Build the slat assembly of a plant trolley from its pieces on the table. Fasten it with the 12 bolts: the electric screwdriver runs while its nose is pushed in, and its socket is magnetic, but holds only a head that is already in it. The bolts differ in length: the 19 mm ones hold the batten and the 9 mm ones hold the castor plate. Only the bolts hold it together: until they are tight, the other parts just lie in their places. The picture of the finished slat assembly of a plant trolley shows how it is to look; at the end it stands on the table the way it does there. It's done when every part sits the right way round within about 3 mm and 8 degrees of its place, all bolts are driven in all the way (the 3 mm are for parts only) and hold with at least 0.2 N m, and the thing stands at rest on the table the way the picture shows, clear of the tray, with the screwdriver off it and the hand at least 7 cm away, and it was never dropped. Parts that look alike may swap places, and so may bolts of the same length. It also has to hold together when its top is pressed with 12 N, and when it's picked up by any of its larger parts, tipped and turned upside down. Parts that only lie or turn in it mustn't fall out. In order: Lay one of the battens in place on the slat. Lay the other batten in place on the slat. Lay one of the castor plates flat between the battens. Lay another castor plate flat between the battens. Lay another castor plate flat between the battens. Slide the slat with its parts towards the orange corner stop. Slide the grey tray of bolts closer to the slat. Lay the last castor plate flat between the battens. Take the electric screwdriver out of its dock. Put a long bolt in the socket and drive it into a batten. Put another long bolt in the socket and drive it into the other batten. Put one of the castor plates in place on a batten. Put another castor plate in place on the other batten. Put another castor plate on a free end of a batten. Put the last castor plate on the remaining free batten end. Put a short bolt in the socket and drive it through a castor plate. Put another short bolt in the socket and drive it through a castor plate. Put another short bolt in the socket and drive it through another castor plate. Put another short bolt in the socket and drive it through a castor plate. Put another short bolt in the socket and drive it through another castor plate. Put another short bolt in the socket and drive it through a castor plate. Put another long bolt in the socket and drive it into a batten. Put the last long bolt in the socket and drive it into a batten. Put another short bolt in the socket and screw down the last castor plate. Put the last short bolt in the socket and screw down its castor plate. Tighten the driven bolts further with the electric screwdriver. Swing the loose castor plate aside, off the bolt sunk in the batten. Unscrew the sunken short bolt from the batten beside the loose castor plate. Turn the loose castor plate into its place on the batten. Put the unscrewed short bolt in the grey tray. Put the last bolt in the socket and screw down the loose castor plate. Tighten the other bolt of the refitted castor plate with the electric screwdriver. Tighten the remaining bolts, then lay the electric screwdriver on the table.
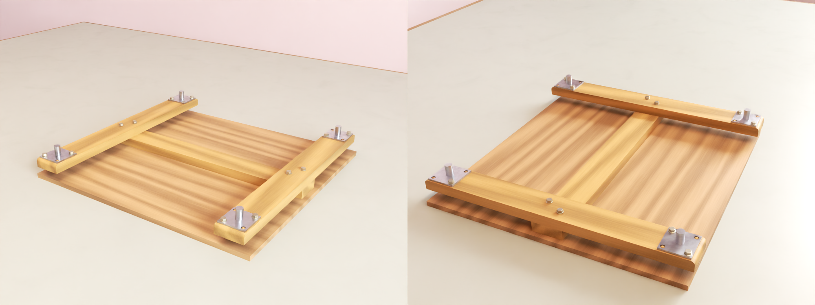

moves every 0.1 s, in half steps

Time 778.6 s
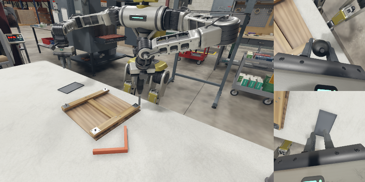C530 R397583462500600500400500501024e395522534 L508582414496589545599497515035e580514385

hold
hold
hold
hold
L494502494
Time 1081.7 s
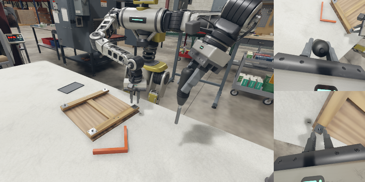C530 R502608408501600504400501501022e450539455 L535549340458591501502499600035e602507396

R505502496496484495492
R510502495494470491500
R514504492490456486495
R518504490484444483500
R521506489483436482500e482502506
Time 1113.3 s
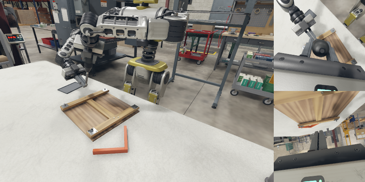C530 R436592421568553450559500581002e401544518 L446555415473576559596526511035e533514386

L498508499
L496506500500496500500
L496502500504488498500
R500498500 L498500499508476495500
L500500500511464493500
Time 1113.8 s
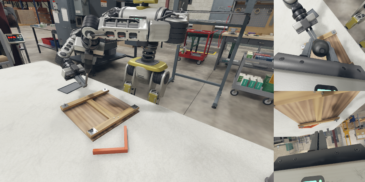C530 R436592421568554450559500581002e401544518 L446556415468575558594522524035e535515385

L499500502512454491500e537494490
L496500502514450490500
L496498500516450489500
L497500498516452489500
L497500498515452491500e525482494
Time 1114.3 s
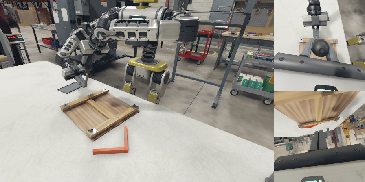C530 R436592421569553451559500581002e401543518 L445556415450572549575508566035e543514383

L497500498515450491500
L497498498516450489500
L497496498516450489500
L499498497516450489500
L499498497516450489500e503454502
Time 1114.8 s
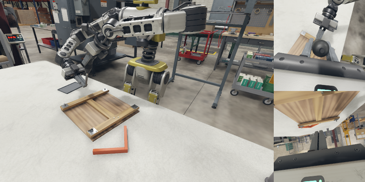C530 R436592421569553451559500581002e401544518 L444556414438572532538491592035e548506382

L499500497512464491500
L499500502504490498500
L501502503499506502500
hold
L502500501502502501500
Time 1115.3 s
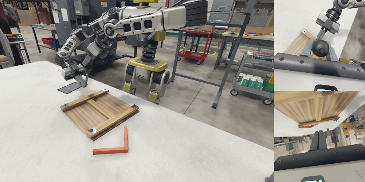C530 R436592421569553451559500581001e401543518 L444557414437572529531489595035e547502383

hold
hold
hold
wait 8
L499498502
hold
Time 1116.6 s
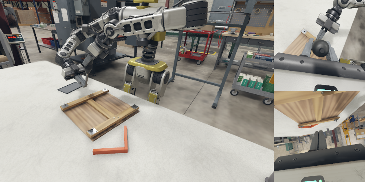C530 R436592421568553451559500581001e401543518 L444557414437572529531488595035e548503383

hold
hold
hold
hold
hold
hold
hold
hold
L502498501
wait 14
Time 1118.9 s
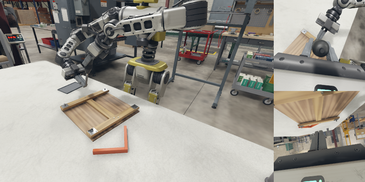C530 R436592421569553450559500581001e401543518 L444557414437572529531488594035e548503383

hold
hold
hold
hold
hold
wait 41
